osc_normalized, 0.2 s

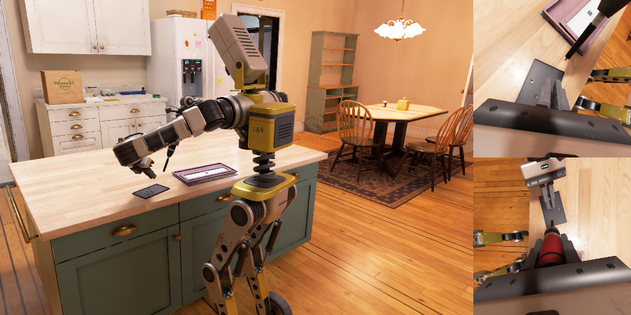R 463 41 217, 0 46 -89, 100 3 1, 35. L 467 173 79, 0 -62 -78, -96 -23 18, 7. Base. Camera -730 1027 620, 60 -74 -30, -77 -63 2

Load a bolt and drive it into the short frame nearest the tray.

[-0.033, -0.088, -0.010, -0.182, -0.157, 0.359, 1.00, 0.002, 0.022, -0.015, 0.100, 0.281, 0.372, 0.84, 0.000, 0.000, 0.000]
